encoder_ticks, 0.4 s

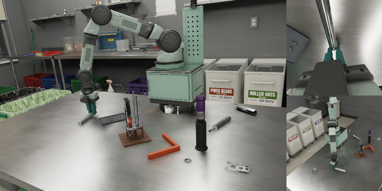R joints 52 59 -3 103 -9 21 -57, 252 -413 20, -10 -2 -99, 21 -98 0, 15. Camera 1164 505 480, -81 -50 -29, -50 86 -9
2639,2715,2017,3224,1947,2282,1397,15

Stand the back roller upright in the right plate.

2596,2672,1994,3223,1945,2346,1422,11
